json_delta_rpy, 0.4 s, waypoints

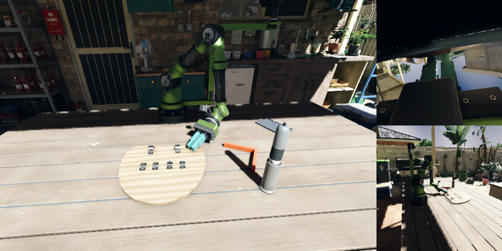R 341 79 31, 65 -66 -38, 71 70 0, 11. Camera 906 29 422, -88 5 -47, 7 100 -2

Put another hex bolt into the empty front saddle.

{"arm": {"rotation": {"roll": 0.1, "pitch": 0.0, "yaw": 0.0}, "grip": 0.05}}
